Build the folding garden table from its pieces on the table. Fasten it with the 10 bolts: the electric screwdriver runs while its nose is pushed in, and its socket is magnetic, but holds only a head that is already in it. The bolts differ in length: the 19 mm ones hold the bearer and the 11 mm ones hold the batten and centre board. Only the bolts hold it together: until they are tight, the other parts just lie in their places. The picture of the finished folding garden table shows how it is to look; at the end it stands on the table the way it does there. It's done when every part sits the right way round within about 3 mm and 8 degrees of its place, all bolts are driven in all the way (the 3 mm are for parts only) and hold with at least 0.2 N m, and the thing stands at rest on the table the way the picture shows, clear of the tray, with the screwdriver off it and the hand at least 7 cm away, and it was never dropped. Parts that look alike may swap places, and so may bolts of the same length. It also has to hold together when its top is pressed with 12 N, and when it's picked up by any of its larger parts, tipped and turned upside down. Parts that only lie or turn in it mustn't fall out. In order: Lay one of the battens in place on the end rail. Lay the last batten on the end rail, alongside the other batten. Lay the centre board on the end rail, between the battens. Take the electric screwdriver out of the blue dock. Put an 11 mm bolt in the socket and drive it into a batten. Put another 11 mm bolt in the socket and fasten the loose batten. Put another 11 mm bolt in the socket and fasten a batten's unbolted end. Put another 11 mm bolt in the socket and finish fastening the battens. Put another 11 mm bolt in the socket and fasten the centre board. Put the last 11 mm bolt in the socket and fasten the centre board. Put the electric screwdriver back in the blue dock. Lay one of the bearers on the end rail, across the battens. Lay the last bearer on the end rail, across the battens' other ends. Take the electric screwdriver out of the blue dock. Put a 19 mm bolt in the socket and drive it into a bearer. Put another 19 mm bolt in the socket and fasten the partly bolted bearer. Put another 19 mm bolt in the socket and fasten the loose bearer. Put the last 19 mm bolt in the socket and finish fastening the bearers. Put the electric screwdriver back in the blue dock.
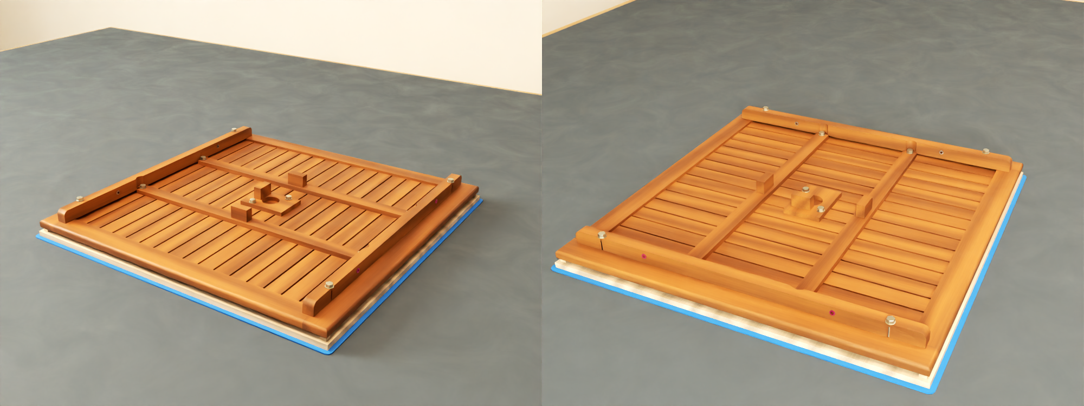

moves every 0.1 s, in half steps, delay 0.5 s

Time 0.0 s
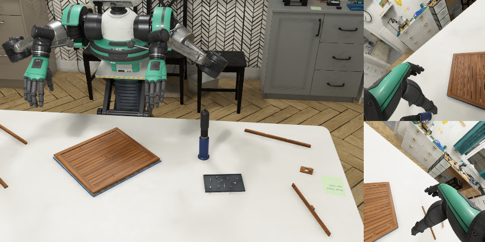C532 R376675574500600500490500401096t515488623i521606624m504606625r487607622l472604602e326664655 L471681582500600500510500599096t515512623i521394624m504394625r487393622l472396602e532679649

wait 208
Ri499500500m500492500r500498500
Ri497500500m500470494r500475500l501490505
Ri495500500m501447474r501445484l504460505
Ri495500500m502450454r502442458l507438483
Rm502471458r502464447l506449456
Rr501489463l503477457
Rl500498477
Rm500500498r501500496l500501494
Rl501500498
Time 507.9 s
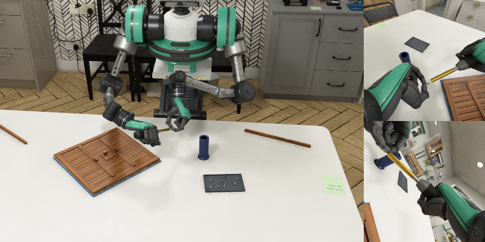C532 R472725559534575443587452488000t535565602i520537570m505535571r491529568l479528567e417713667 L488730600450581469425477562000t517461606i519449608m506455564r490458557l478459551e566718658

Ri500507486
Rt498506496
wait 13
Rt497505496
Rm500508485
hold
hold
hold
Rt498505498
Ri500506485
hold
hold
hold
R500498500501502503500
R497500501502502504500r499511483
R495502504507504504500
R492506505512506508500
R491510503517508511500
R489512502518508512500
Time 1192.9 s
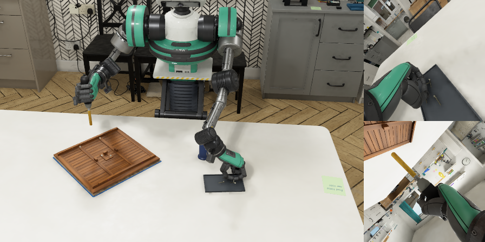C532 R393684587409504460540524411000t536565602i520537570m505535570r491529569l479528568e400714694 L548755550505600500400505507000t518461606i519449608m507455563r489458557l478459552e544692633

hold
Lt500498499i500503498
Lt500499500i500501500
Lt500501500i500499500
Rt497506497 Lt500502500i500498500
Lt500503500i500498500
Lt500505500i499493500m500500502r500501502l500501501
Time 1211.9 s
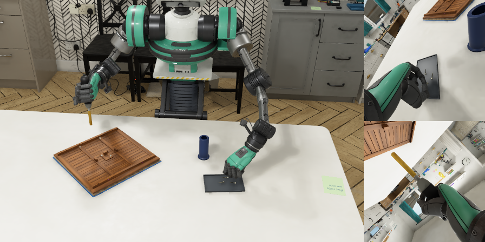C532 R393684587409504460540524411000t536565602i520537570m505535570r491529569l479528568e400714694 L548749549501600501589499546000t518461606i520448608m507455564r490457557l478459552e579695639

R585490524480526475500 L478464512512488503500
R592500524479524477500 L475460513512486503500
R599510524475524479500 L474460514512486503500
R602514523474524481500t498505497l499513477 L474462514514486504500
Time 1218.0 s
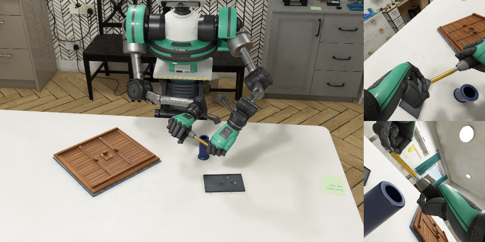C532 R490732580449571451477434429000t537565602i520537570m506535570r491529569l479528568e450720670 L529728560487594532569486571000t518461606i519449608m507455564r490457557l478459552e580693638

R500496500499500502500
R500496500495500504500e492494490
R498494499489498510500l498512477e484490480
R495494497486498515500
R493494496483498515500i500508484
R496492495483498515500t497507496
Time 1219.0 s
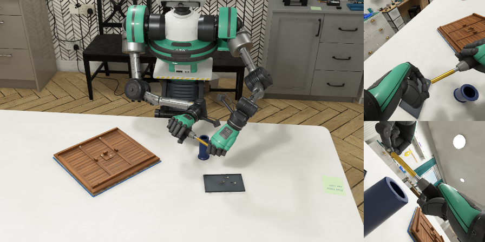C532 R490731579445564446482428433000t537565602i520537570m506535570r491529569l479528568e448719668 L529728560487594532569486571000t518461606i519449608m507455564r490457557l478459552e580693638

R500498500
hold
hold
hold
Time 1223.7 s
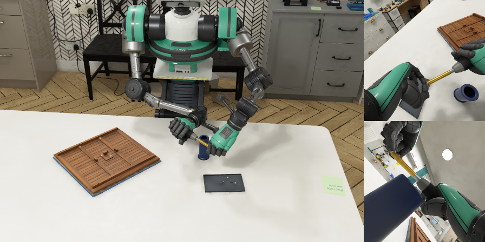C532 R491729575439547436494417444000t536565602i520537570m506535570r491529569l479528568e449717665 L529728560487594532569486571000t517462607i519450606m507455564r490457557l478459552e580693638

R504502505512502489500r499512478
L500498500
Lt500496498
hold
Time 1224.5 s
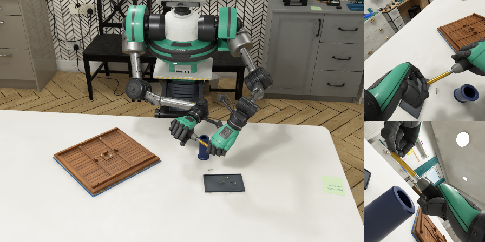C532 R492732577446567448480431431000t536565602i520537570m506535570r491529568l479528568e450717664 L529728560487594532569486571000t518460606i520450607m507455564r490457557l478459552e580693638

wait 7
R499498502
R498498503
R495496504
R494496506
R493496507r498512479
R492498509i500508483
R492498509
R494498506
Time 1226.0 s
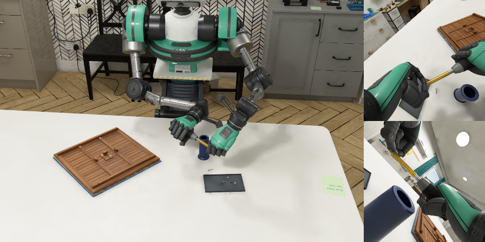C532 R492732577446567448480431431000t537565602i520537570m506535570r491529568l479528568e449717664 L529728560487594532569486571000t517460606i520450607m507455564r490457557l478459552e580693638

R498496503
Rl498512478
hold
Rt497507496
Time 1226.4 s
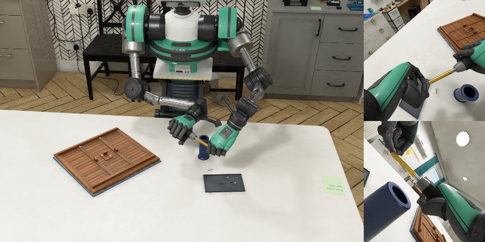C532 R491732578446567448480431431000t537565602i520537570m506535570r491529569l479528568e448717665 L529728560487594532569486571000t517460606i520450607m507455564r490457557l478459552e580693638

hold
hold
hold
hold
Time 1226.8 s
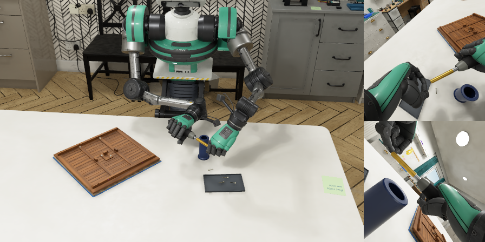C532 R490732579446567448480431431000t536565602i520537570m506535570r491529569l479528568e447718665 L529728560487594532569486571000t517460606i520450607m507455564r490457557l478459552e580693638

hold
hold
hold
hold
hold
hold
hold
hold
hold
Rl498512477
hold
hold
Ri501508483
hold
hold
hold
hold
hold
Rr499512478
Rt498506495l499513477
hold
hold
hold
hold
Rt498505498
hold
Rl498512477
hold
hold
hold
hold
hold
hold
hold
hold
Rr498512479
hold
Ri500508484l498512478
Rt497506497
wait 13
Rm499509483
hold
hold
hold
hold
Rr499512479
hold
hold
Rm500509483
Rl499513477
hold
Ri501507483
hold
hold
hold
hold
Rl498512477
hold
hold
Ri500508483
Rt498506496
hold
hold
hold
hold
hold
hold
Rl498512478
hold
hold
Rm500509483
hold
hold
hold
Rt497506497r498512478
hold
hold
hold
hold
hold
Ri500508483
hold
hold
hold
hold
hold
hold
Rt498506496
hold
hold
Rl499513477
hold
Rr499512479
hold
hold
hold
Rl498512477
hold
hold
hold
hold
Ri501508483
hold
hold
Rr498512479
hold
hold
Rt497506497
Rl498512478
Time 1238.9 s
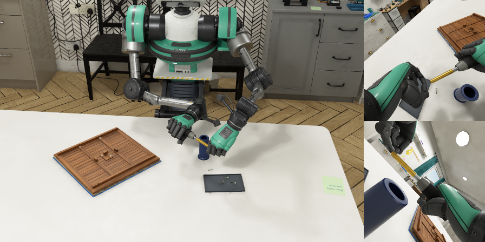C532 R490732579446567448480431431000t536565602i520537570m506535570r491529569l479528568e447718665 L529728560487594532569486571000t517460606i520450607m507455564r490457557l478459552e580693638

hold
hold
hold
hold
hold
hold
hold
hold
hold
hold
hold
Rt498506496
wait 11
Rl499513477
Ri500508483
Rr499512479
hold
hold
hold
Rt497506497
hold
Rl498512477
hold
hold
hold
hold
hold
hold
Rl498512478
hold
hold
hold
hold
Rt498506496
hold
hold
hold
hold
hold
hold
R497496505r498512478 Lt500498499i500501499m500501501r500501501l500500501
R491494511 L503500499t500502500i499495500m499499503r500500503
R484488518 L507500497t500507501i499490501m499501505r500501504l500501504
R476480523m499509483 L508500495497500501500t500501500i499496501m500501509r500502508
R480460520e474498500 L509500504491498506500t500504501i499494501r500502506
R485440516503502499500 L515504514484496511500t500505500i499495500m500501504l500500502
R488424523507506504500i501507483 L518508524475492513500t500505500m500500501r500500501
R486420536512512510500 L519512526470490516500l500500502
R479418551519516515500 L520514525469488515500
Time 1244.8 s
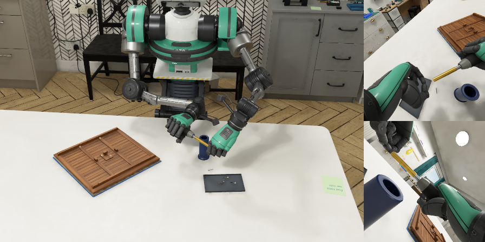C532 R488731581446567448480431431000t536565602i520537570m506535570r491529568l479528568e445718666 L529728560487594532569485571000t517462606i519445607m506455567r490458560l478459554e580693638

R474418559522520517500m500509483e528502501 L519520519467486514500
R467418562526522519500e541510514 L516528513470484509500l501501502
R463418562529520518500l499513477e553516525 L510536507473480504500
R455416554530516517500e552514526 L498542503480476494500
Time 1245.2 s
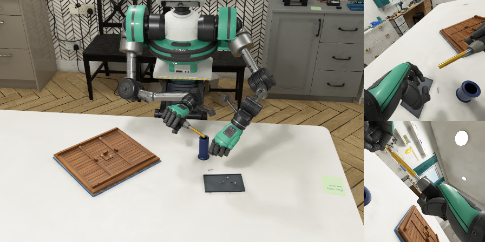C532 R484721585445567450480432430000t536565602i520537570m505535570r491529568l479528568e441718666 L531729561481596521567497574005t517468606i518438608m506457574r490460566l478460557e586698645

R448422547531512515500e550510523 L482548502487474487500
R438432534531506515500e527502510 L465544503496474481500
R430444519532498513500r499512479 L456538505501476477500
R423460500532488513500t497506497 L461524506504482479500
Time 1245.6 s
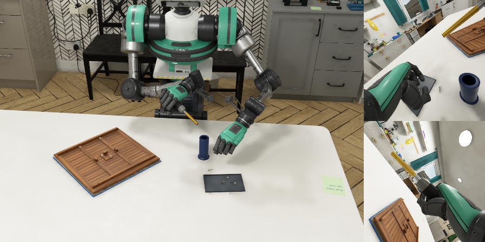C532 R480707595434567464479438424000t537565602i520537570m505535570r491529568l479528568e445718666 L534732564472596500561518578006t517468606i518438608m507457574r490460566l478460558e595705660

R420474487530480512500 L471516505504488483500
R422486473525476514500 L486508503502494489500
R425494466522472514500
R425504461518472516500i500508484e432506513
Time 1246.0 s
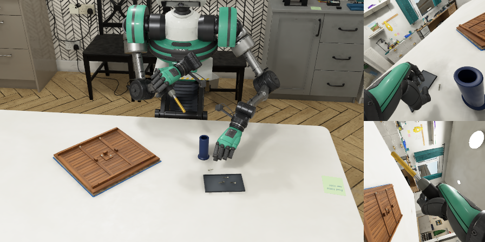C532 R468689606424563486478454414000t537565602i520537570m505535570r491529568l479528568e453720670 L533742564480597484547524585006t517468606i518438608m507457574r490460566l479461560e594711666

R422510462517470518500l498512478
R419510464516472520500
R417508466515472521500
R417508470515474524500e434502536
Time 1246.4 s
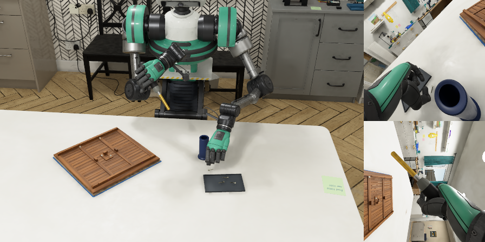C532 R454684605420559490490470405000t536565602i520537570m505535570r491529568l479528568e446720669 L527746565492599485541517590006t517468606i518438608m507457574r490460566l479461560e587713664

R418508473513476528500
R419506478512480529500r498512479
R417502482511482531500
R416498486511484531500
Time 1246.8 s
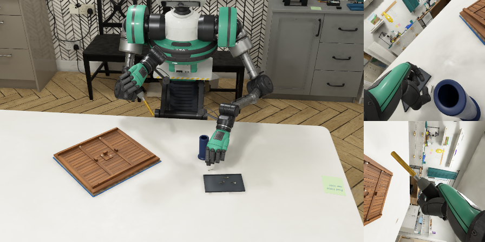C532 R438685597416551482511484402000t536565602i520537570m505535570r491529569l479528568e433721672 L527746565493599485541517590006t517468606i518438608m507457574r490460566l479461560e587713664

R416498491510486533500
R420494496510486533500m500509483
R426494497508488532500
R440494497507492526500
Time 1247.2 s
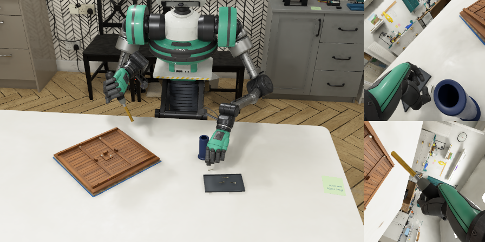C532 R422686591411537472529498404000t536565602i520537570m505535570r491529568l479528568e419720679 L527746565493599485541517590006t517468606i518438608m507457574r490460566l479461560e587713664

R456496498505494518500t498506496l498512478
R477496499503496509500
hold
hold
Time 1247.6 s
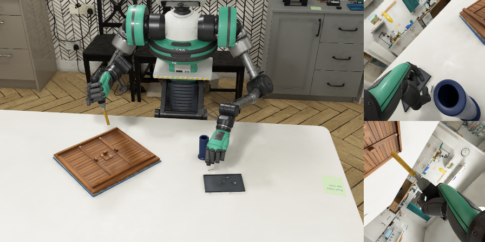C532 R403685587408515464539515409000t536565602i520537570m505535570r491529568l479528568e404715688 L527746565493599485541516590006t517468606i518438608m507457574r490460566l479461560e587713664

hold
Ri501507484
hold
hold
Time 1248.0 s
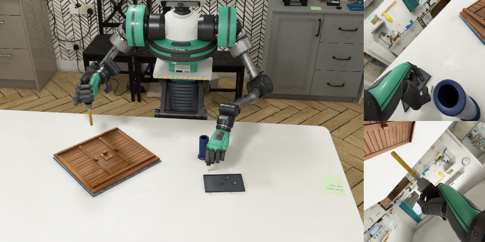C532 R393684587409504460540524412000t536565602i520537570m505535570r491529568l479528568e396711694 L527746565493599485541516590006t517468606i518438608m507457574r490460566l479461560e587713664

hold
hold
hold
hold
Ri502507484
hold
hold
hold
hold
Ri500507484
hold
Rl499513477
hold
Rt497506497
Rl498512477
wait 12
L499502502500498500500
L498506499
L498512499
L500520500500498500500
Rl498512478 L501526503
L501530503500496500500
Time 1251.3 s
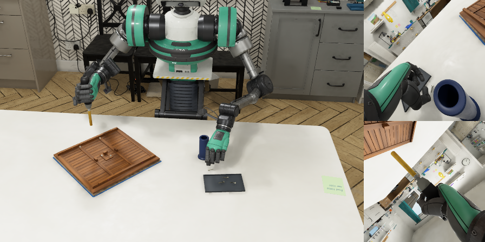C532 R393684587409503459540524412000t537565602i520537570m506535570r491529568l479528568e396711694 L527746565493599485541516590006t517468606i518438608m507457574r490460566l479461560e587713664

L499524502
L499522502
L502516501
L503512499
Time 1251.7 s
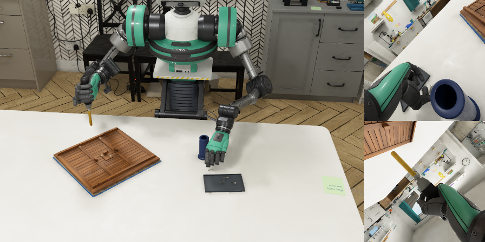C532 R393684587409503459540524412000t537565602i520537570m506535570r491529568l479528568e396711694 L527748565493599485540516590006t517468606i518438608m507457574r490460566l479461560e586714664

L500506500
L500506500
L500508500
hold
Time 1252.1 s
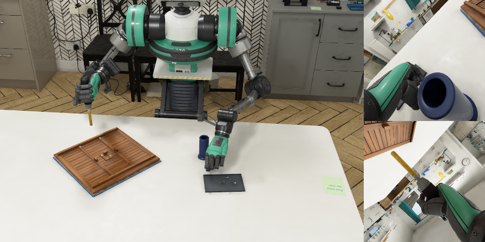C532 R393684587409503459540524412000t537565602i520537570m506535570r491529568l479528568e396711694 L527754565494599485538516591006t517468606i518438608m507457574r490460566l479461560e585715665

hold
Lt501501501
Rt498506496
hold
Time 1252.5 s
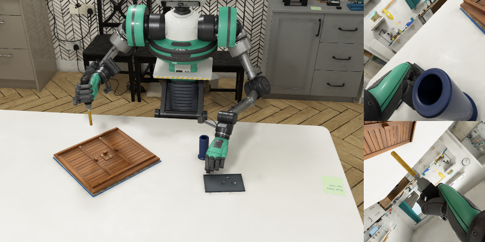C532 R393684587409503459540524412000t537565602i520537570m506535570r491529568l479528568e396711694 L527755565494599485538517591006t517468606i518438608m507457574r490460566l479461560e585716665

Lt501502502
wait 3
Lt501496501i501505500
Lt500496501
Li500505500
Rl499513477 Lt500498500i500505500
Lt500498500i500505500
Rt497506497i501507483 Li500505500
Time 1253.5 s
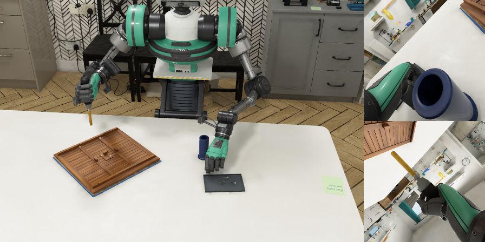C532 R393684587409503459540524412000t537565602i520537570m506535570r491529568l479528568e396711694 L527755565494599485539516591006t517468606i518438608m507457574r490460566l479461560e585716665

Rl498512477 Lt500498501i500504500
Lt500498501
Rm499509483 Lt500497501
Lt500501500
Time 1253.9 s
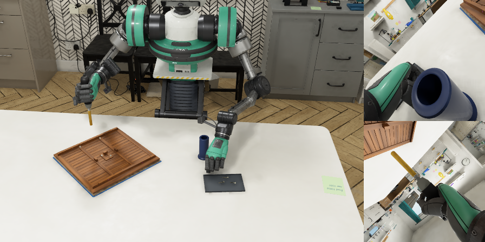C532 R393684587409503459540524412000t537565602i520537570m506535570r491529568l479528568e396711694 L527755565494599485539516591000t517465606i518443608m507457574r490460566l479461560e585716665

Lt501499499i501503498l500500499
Lt501498499i501505497m500500497r500500497l500500497
Lt501497499l501500497
Lm500500497r500500497
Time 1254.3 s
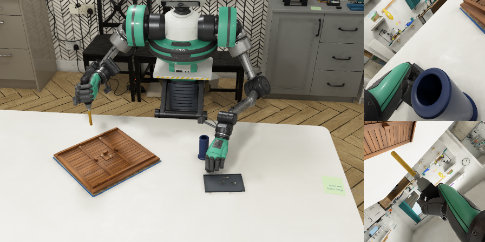C532 R393684587409503459540524412000t537565602i520537570m506535570r491529568l479528568e396711694 L527756565493599485539517591000t517462606i519448608m507457574r490460566l479461560e585716665

Lm500500497r500500497l501499498
Lm500500497l500500498
Rl498512478 Lm500500497r500500497l500500498
Lm500500497r500499498l500500498
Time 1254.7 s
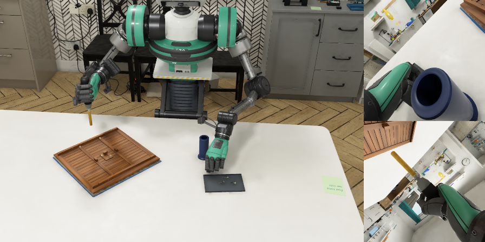C532 R393684587409503459540524412000t537565602i520537570m505535570r491529568l479528568e396711694 L527756565493599485539517591000t517462605i519449608m507457572r490460564l479461558e585716665

Rm500509483 Ll500499498
L502502501m500499498r499499499
L502500501r499499499l500499499
L502496501
L502490501r500499499
L500484500
L500480500
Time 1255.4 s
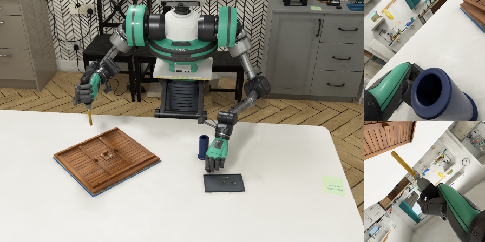C532 R393684587409503459540524412000t536565602i520537570m505535570r491529568l479528568e396711694 L527756565493599485539517591000t517462605i519449608m507456567r490459559l479460554e585716665

L500478500m500500499
L500480500r500499499l500499499
Ri500507484 L500486500
L500490500
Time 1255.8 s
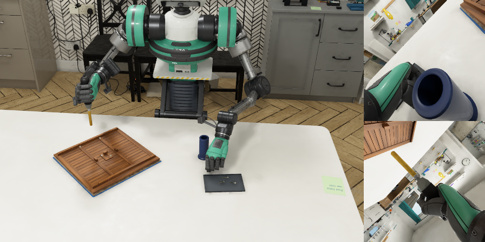C532 R393684587409503459540524412000t536565602i520537570m505535570r491529568l479528568e396711694 L527755565494599485539516591000t518462606i519449608m507456565r490458558l478459553e585716665

Lr500500499
hold
hold
Lm500500499
